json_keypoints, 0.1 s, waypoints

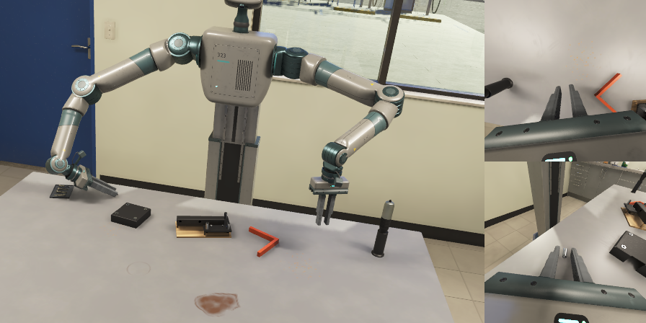R 323 -440 17, -41 74 -53, 87 49 0, 29. L 538 424 149, 0 0 -100, 38 -92 0, 21. Camera 2166 275 1020, -92 -9 -39, -14 99 10
{"right": {"points": [372.8, -529.2, 80.4, 302.2, -451.9, 17.0, 344.6, -428.2, 17.2]}, "left": {"points": [538.3, 423.8, 269.0, 546.1, 405.0, 149.0, 530.5, 442.5, 148.9]}}

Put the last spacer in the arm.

{"right": {"points": [372.6, -529.2, 80.6, 314.4, -445.0, 17.2, 331.9, -435.3, 17.3]}, "left": {"points": [538.0, 424.0, 268.6, 545.8, 405.2, 148.7, 530.2, 442.7, 148.6]}}
